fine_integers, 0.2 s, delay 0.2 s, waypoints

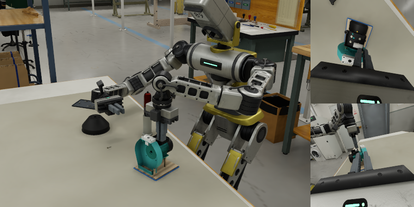R 528 -107 173, 17 99 3, 99 -17 0, 10. L 515 121 143, 0 0 -100, -12 99 0, 6. Base. Camera 1278 920 724, -62 -68 -38, -74 67 1
52775,-10673,17301,-13054,-11031,-13517,1020,51494,12067,14349,1902,-31355,18,626,0,0,0

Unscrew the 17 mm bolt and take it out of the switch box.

52769,-10586,17301,-13052,-10990,-13558,954,51497,12080,14446,10483,-29606,30,550,-15,2,0
